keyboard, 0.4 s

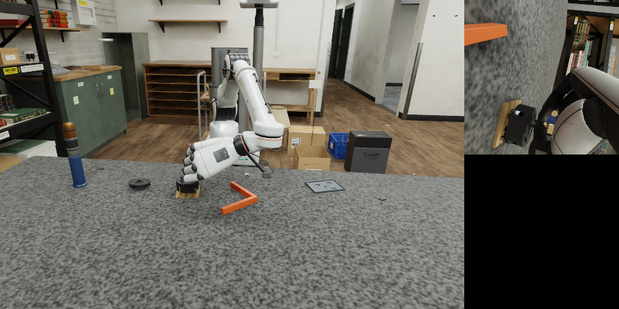R -134 417 875, -62 53 58, -67 1 -74, 0, tips 25 50 155, 26 80 158, 9 64 89, -14 61 79, -31 60 72. Base. Camera 487, 0 36 93, 100 -1 0

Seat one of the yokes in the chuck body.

> f3
